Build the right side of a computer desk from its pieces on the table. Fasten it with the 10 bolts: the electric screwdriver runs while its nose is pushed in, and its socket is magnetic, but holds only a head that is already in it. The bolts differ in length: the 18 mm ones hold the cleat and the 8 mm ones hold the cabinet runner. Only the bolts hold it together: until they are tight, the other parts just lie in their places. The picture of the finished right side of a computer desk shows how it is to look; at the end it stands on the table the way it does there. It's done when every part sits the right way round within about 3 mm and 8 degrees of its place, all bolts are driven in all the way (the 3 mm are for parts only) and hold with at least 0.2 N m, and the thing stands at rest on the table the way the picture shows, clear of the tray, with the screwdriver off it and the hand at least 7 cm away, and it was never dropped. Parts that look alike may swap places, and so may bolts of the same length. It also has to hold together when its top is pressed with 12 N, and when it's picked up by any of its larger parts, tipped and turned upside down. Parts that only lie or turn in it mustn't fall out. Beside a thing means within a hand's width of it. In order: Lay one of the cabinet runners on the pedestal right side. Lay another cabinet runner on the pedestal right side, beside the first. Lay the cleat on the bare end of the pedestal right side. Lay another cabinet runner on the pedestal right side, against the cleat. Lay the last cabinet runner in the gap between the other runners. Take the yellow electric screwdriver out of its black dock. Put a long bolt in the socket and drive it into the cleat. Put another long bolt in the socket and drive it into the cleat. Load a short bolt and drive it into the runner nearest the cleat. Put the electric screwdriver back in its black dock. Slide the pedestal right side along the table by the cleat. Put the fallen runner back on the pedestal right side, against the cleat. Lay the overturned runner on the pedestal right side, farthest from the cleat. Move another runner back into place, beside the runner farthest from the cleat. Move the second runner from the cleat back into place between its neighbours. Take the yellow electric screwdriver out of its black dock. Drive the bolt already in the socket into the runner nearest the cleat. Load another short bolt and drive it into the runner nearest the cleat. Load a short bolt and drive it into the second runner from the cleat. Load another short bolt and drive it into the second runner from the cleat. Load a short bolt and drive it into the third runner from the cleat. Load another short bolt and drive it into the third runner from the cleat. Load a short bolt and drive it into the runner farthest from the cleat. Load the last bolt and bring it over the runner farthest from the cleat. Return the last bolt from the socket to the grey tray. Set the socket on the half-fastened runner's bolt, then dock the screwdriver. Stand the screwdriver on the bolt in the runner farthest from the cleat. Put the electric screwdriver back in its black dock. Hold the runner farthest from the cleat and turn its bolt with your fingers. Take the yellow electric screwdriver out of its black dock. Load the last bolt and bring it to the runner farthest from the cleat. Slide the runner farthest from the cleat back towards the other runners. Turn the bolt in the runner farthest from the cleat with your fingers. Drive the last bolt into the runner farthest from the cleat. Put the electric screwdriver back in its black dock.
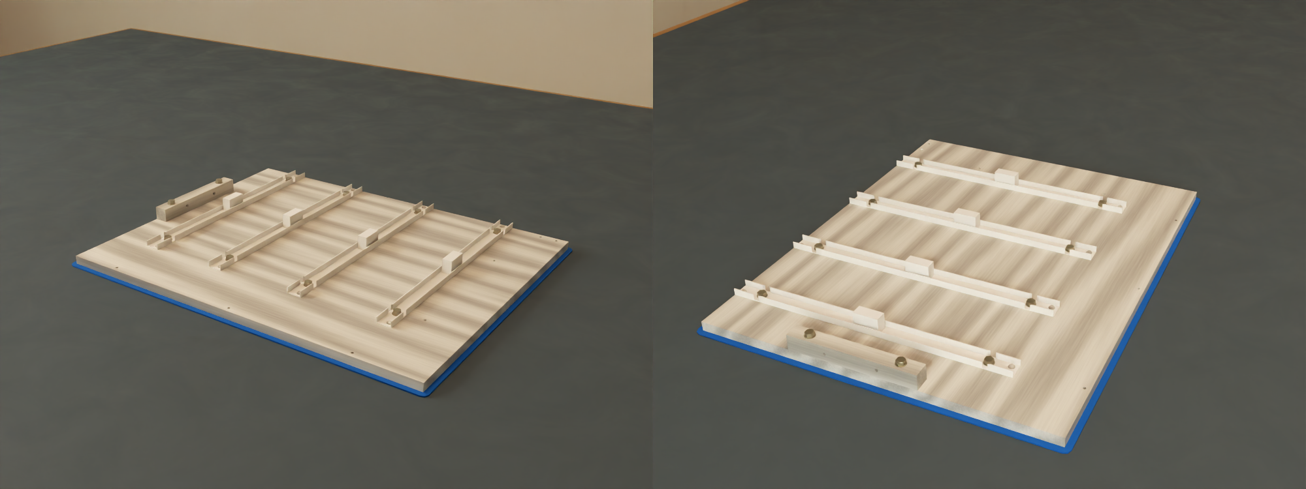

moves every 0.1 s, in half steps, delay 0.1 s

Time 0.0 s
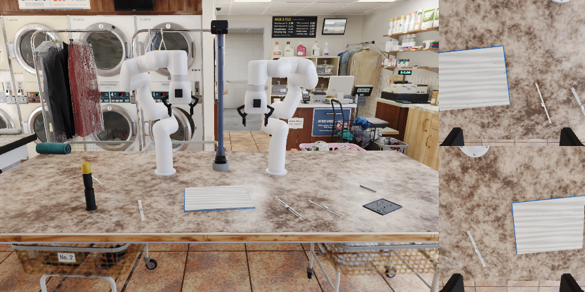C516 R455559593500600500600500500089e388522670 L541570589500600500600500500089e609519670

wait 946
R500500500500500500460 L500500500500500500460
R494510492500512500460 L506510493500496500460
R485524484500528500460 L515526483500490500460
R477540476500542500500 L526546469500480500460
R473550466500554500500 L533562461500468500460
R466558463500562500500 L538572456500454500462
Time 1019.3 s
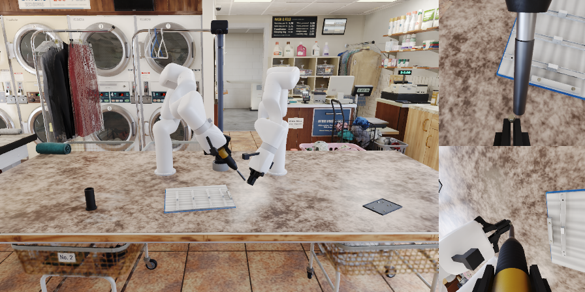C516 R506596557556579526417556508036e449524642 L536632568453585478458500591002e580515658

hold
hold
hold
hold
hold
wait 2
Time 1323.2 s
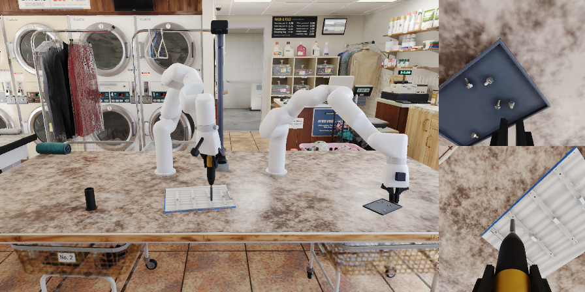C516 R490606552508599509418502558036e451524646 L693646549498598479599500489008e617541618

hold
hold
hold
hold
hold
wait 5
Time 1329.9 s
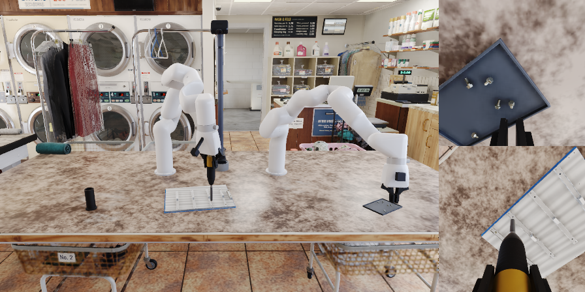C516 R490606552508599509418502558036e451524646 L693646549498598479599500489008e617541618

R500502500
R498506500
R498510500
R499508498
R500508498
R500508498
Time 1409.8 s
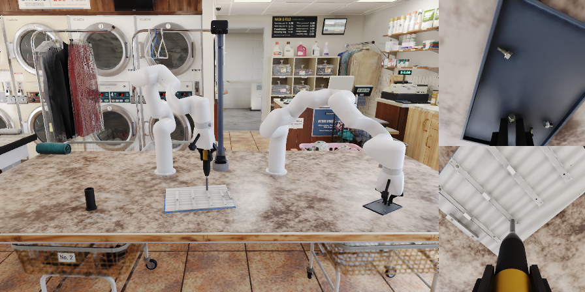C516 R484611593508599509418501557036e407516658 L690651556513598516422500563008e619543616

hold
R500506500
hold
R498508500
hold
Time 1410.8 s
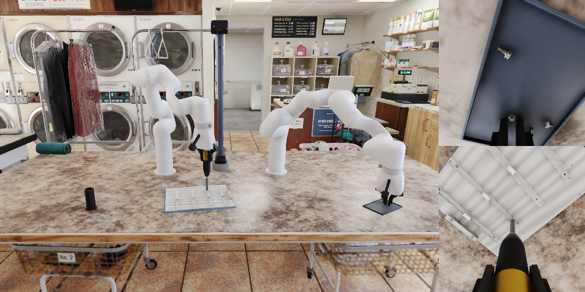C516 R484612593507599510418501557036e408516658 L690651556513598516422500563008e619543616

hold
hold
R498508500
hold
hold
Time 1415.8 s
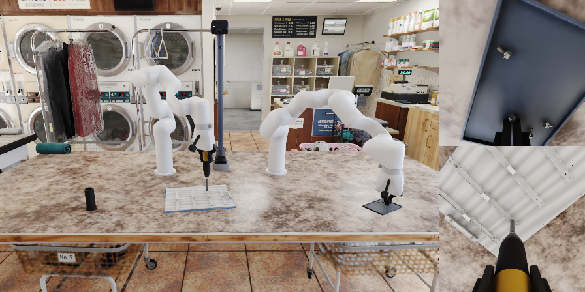C516 R484612593508599510418501557036e408516658 L690652556513598516423500563002e619543616

hold
hold
hold
hold
hold
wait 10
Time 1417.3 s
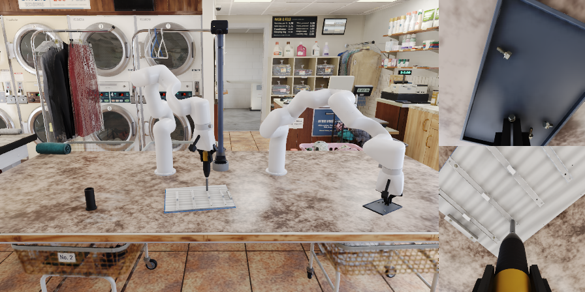C516 R484612593508599510418501557036e408516658 L690652556513598516423500563002e619543616

hold
hold
hold
hold
hold
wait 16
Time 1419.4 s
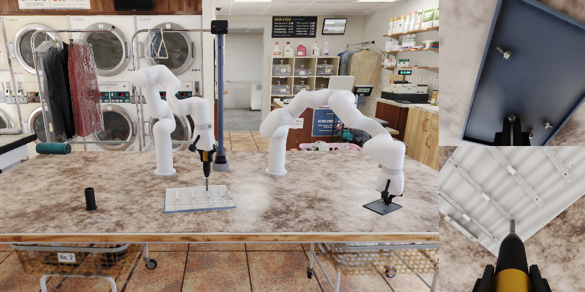C516 R484612593508599510418501557036e408516658 L690652556513598516423500563002e619543616

hold
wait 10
R500502500 L498492500
R500490500 L496472501500502500500
R500474500 L482456499499506504500
R502456499499500498500 L451456500499512510500
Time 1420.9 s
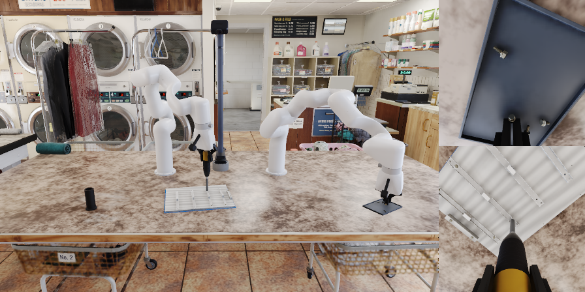C516 R484612593507599510418501557036e408516658 L690650557513598517423499564002e618542617

R519442488498500491500e482504499 L416472506502518517500
R547450479497500479500 L402478506501522519500
R566462469495500470500 L402476506499522520500
R571468464494500466500 L399480508498522522500
R573470463493500463500 L395480507498522522500
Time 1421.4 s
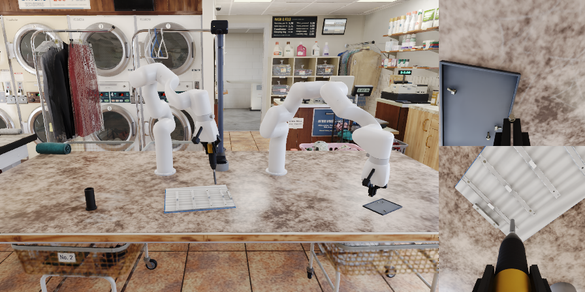C516 R492601589521598507419513557036e405516657 L669641558502599515435490575002e611532625

R571474462493500463500 L398480505498522522500
R573476463493502463500e519500482 L398482505498522522500
R571478464493502463500 L398484505497522522500
R569482464493500463500 L396484505495522521500
R565488465494500467500 L399488508495522521500
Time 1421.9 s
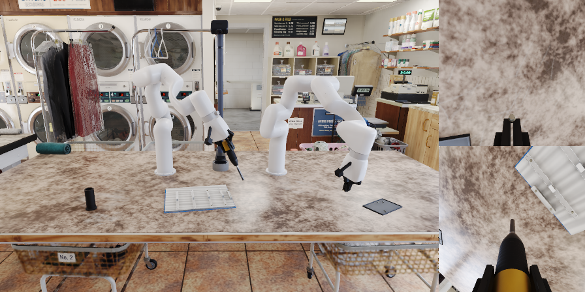C516 R512595579552586502428542556036e412516653 L640636559485598514456481588002e604525633

R553498470494502476500 L397490507493522521500
R537508483495502486500 L395490507493522521500
R520512493 L398490505493522521500
R509504496499502498500 L393492506492522523500
L395494507490520522500
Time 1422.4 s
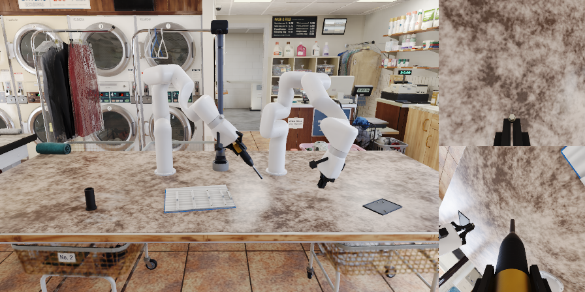C516 R524595574566575499437556554036e426516654 L612633561470594513479480596002e597520639

L398494505489520520500
L398496505489520520500
L398498505488520522500
L400500506486520521500
R500498500500500498500 L400500506486520521500
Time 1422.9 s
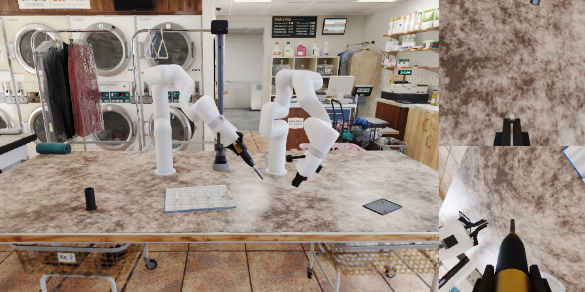C516 R524595573566575499437556554036e426516654 L583632563454588511502488599002e592518642

L403500507487518517500
L418502508490514514500
L435502506491508510500
L453502507
L470500505
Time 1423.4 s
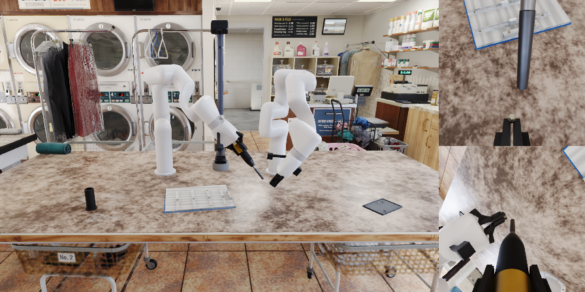C516 R525595573566575499438556555036e426516654 L560632565443582510517500598002e588518643

L489500501
hold
L500500500
hold
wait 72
R499500498
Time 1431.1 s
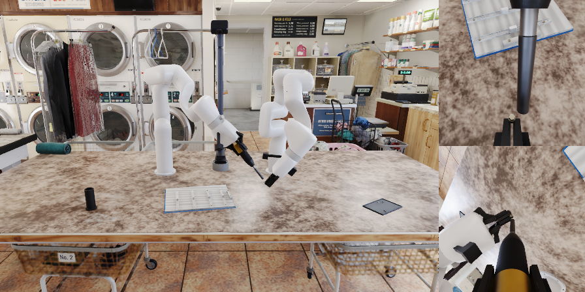C516 R525595573566575499438556555036e426516654 L556632565443581510517501598002e587518644

R498502491
R499504487
R501506488
R502506492
R503506497 L500498500
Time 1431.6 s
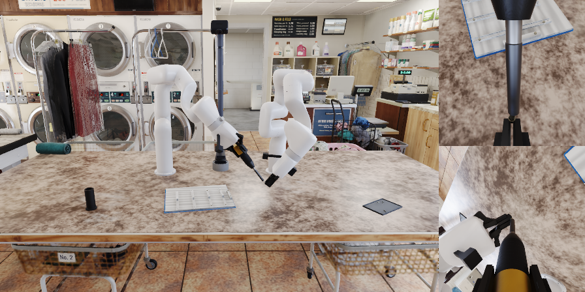C516 R525597571566575499438556555036e430516654 L556632565443582510517501598002e587518644

R503504497
R504504501
R504502499
R504500501
R506498500
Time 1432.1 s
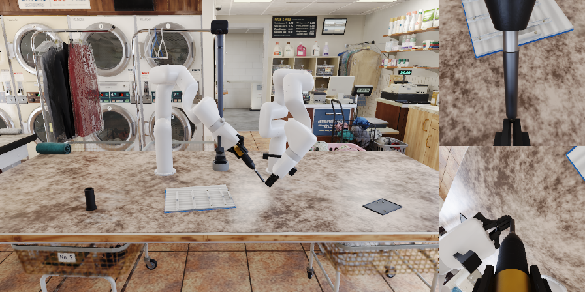C516 R525598570567575499438556555036e433517655 L556632565443582510517501599002e587518644

R508498500
R506500500502506499500
R504500501512516495500
R502502500520526495500
R502500500522530495500
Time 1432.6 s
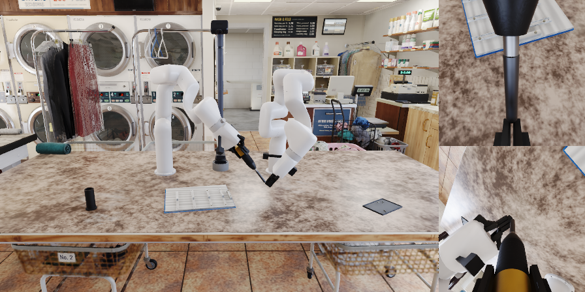C516 R526598570567574498443553563036e434517655 L556632565443582509517501599002e587518644

R504500501522530495500
R502500500522530493500
R501500502522530493500
R501500502522530493500
R504500501522530495500
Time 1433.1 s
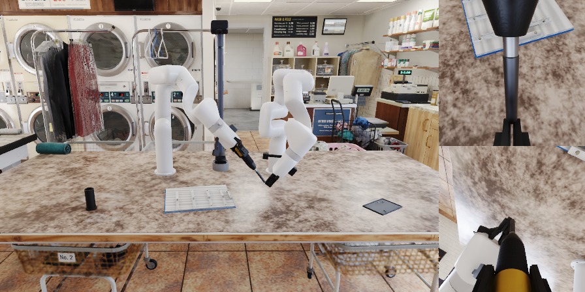C516 R526598570569573495466539586036e432516655 L556632565443582510517501598002e587518644

R504500501522530495500
R503500503522530495500
R501500502522530493500
R502500500522530493500
R502498500522530495500
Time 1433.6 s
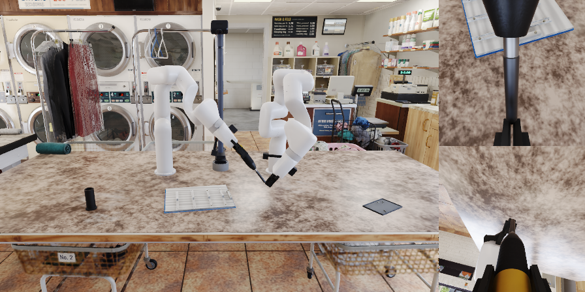C516 R526598570569572491493519598036e430516655 L556632565443582510517501598002e587518644

R501498502522530495500
R502500500522530493500
R502500500518524494500
R501498502509512498500
R500498502
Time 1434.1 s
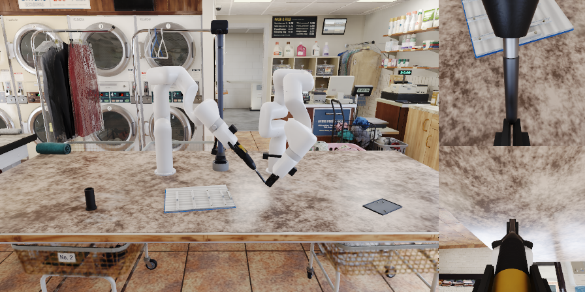C516 R526598570568572487518501598036e428516655 L556632565443582510517500598002e587518644

R498498501
hold
hold
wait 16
L500502500500500500514
L500502500500500500508
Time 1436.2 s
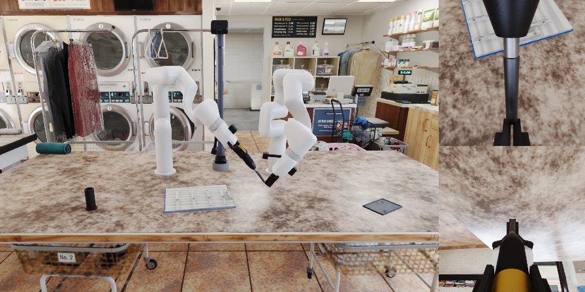C516 R526598571569571487518501598036e428516654 L556632565443582510517501598002e587518644

hold
L500500500
hold
hold
hold
hold
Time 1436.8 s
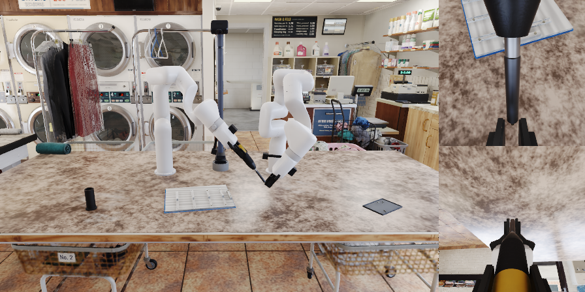C516 R526598571569571487518501598036e428516654 L556632565443582510518501598014e587518644

hold
hold
hold
hold
hold
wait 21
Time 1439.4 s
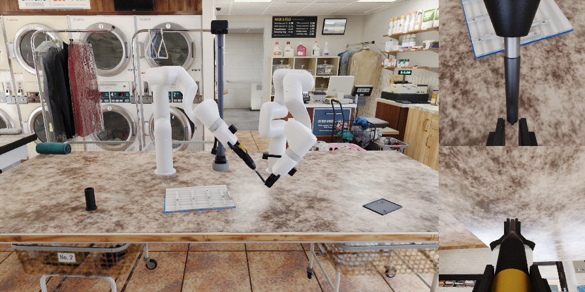C516 R526598571569571487518501598036e428516654 L556632565443582510517501598014e587518644

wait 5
R498496500 L502500500
R485488502496496499500e464498489 L517504496
R467480508493492502500 L539508493502498500497
R450484512488486505500 L562506493507492498500
R445490521482476508500 L571502495510486492500
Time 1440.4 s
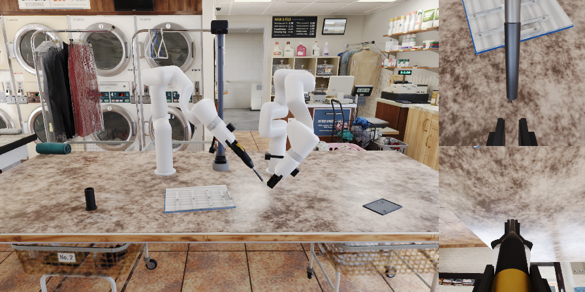C516 R522596571568572487516504599036e420516652 L560633565443581510517500599014e589518642

R446494519481474510500 L584498494517474488500
R451494514483478510500 L593500499525464484500
R459498514487480509500 L587498499523464483500
R461502515489482510500e465506510 L572498502518470486500
R455500515488480514500 L559500503516474487500
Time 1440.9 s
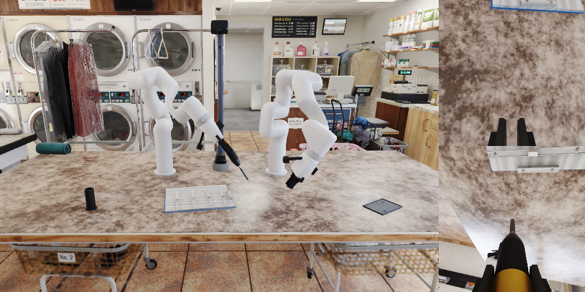C516 R508595576563577489493520598036e401518655 L584633564451586510488482598011e593518642

R448500518487474517500 L556502500515476489500
R442504518487472517500 L568504501516472485500
R441506520489470520500 L586504501519462482500
R444506519490470522500e471510517 L596502497519456480500
R446504519492472523500 L601508501521454481500
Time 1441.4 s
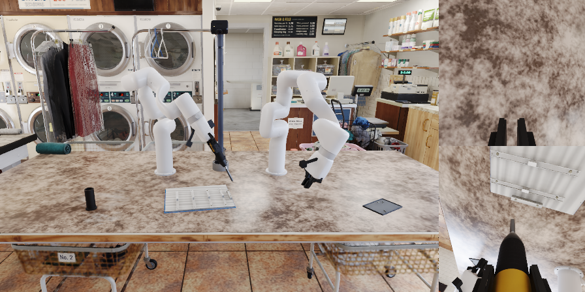C516 R493596581551586493466528590036e392520661 L604634564459591510457471585011e596520640

R444506517494472523500 L605510500522452479500
R448508518497472522500 L603510499518454480500
R450510516498472524500 L601510501516454479500
R450508516500472525500 L602512503516452479500e529514485
R452508517502472525500 L599514500514452479500
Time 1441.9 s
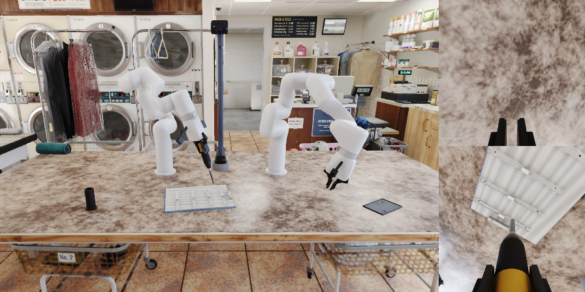C516 R480599585534594499441522577036e389521664 L630636564471595512422469555011e601522636

R450510516504472524500e503498495 L601516501514450479500
R454514517506472526500 L603518499512450478500
R457516514504476524500 L601520501510452478500
R475520510504484516500 L598520502507452479500
R488524505 L597520500507454479500
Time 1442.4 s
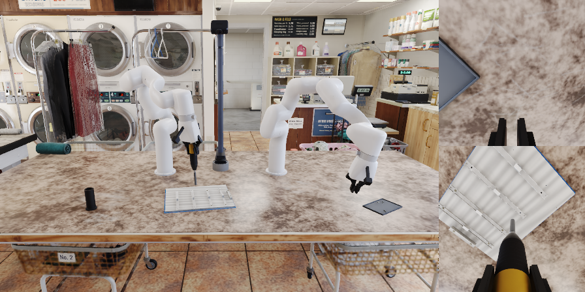C516 R467602590511599507420505560036e391520664 L657641565484598513402483509011e609528629

R500516502501498502500 L588522502507458481500
R500504500 L573520498504464484500
L552512497501474488500
L533508498500484492500
L515506500500492494500
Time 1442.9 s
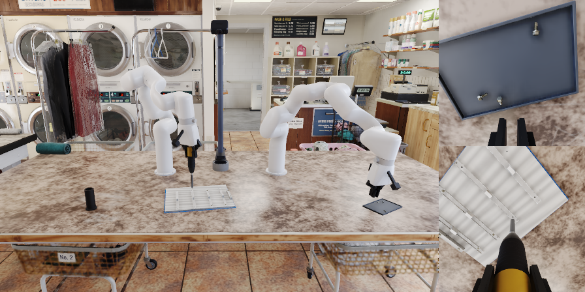C516 R466606590508599509418501558036e392520663 L679646565494599513404498473011e615536623

L506502501
hold
L499498498500502500500
hold
hold
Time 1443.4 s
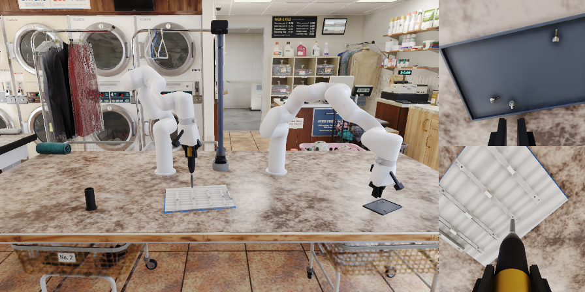C516 R466606590508599509418501558036e392520663 L681646565496599513405500469011e615536622

L500500500
hold
hold
hold
hold
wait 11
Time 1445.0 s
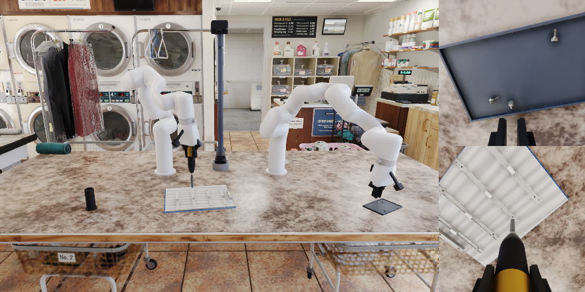C516 R466606590508599509418501558036e392520663 L681646564496599513405500470011e615536622

hold
hold
hold
hold
hold
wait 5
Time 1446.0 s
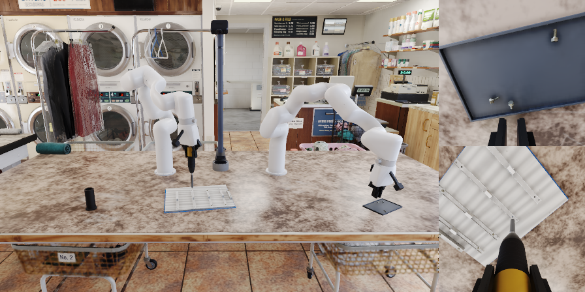C516 R466606590508599509418501558036e392520663 L681646564496599513405500470011e615536622

hold
hold
hold
hold
hold
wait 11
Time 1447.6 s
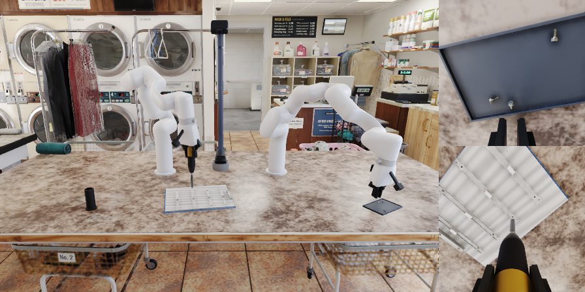C516 R466606590508599509418501558036e392520663 L681646564496599513405500470011e615536622

hold
hold
hold
hold
hold
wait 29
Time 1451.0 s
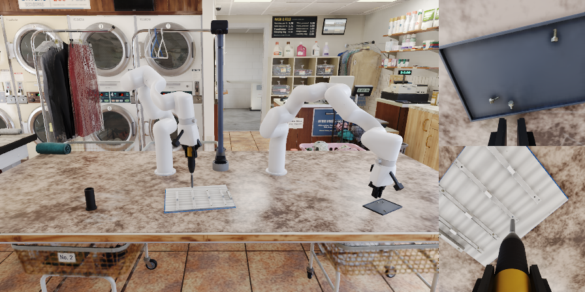C516 R466606590508599509418501558036e392520663 L681646564496599513405500470011e615536622

hold
hold
hold
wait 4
R500500500
R499504498
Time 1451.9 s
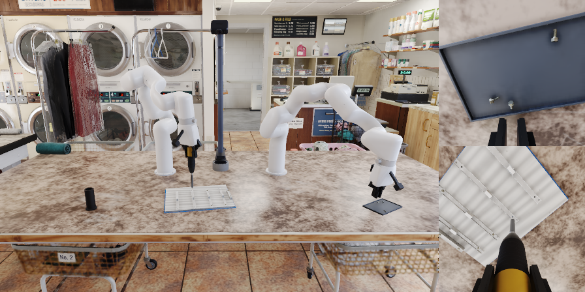C516 R466606590508599509418501558036e392520663 L681646564496599513405500470011e615536622

R497508497
R498508500
R500508500e497502495
R500508500
R500506500
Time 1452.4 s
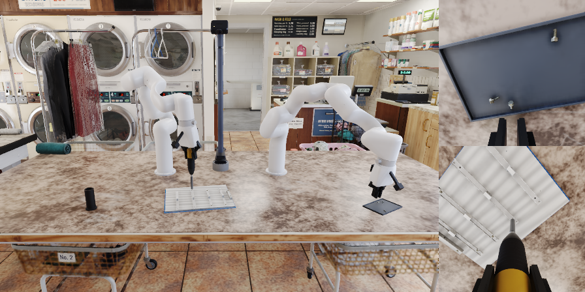C516 R465608590508599509418501558036e393520662 L681646564496599513405500470011e615536622

R500504500
R500504500
R500504500
hold
hold
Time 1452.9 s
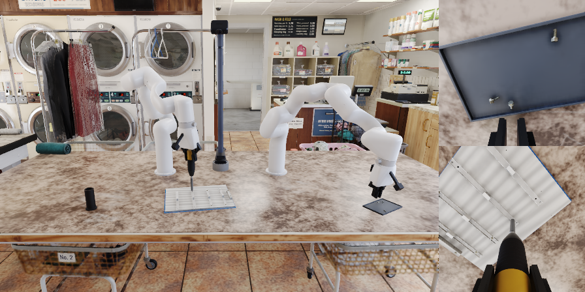C516 R465610590508599509418501558036e393519662 L681646564496599513405500470011e615536622

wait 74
R500500500
R500502498
hold
hold
R502498499
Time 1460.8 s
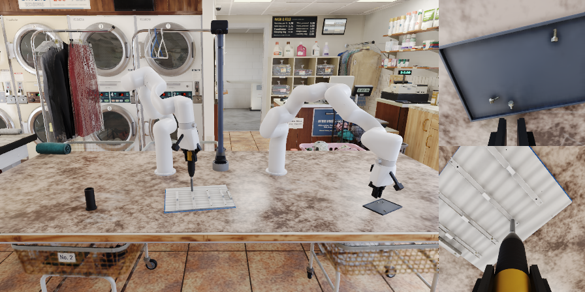C516 R465611590508599509418501558036e394519662 L681646564496599513405500470011e615536622

hold
R502498500
R500498502
hold
R498500501
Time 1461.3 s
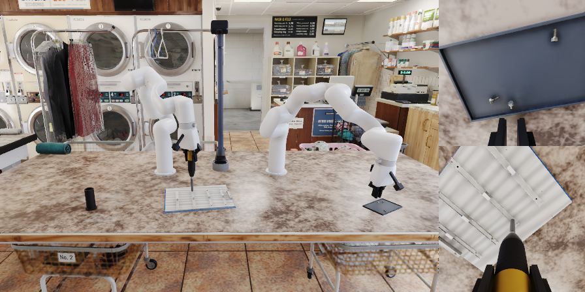C516 R466611590507599509418501558036e394519662 L681646564496599513405500470011e615536622

R498498500
hold
hold
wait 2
R502500500
hold
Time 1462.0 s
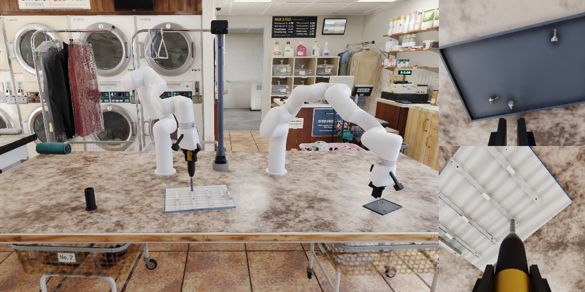C516 R465611590508599509418501558036e393519662 L681646564496599513405500470011e615536622

hold
hold
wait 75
R499502498
R499504498
R500506500
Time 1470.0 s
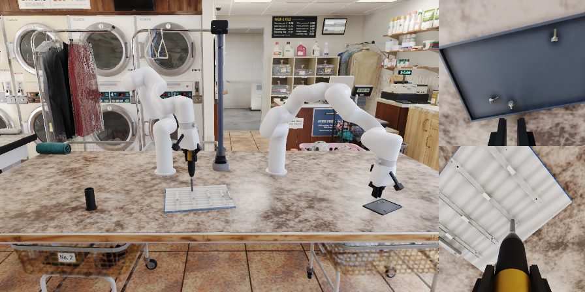C516 R465611590508599510418501558036e394519661 L681646564496599513405500470011e615536622

hold
R500506500
hold
R500506500
hold
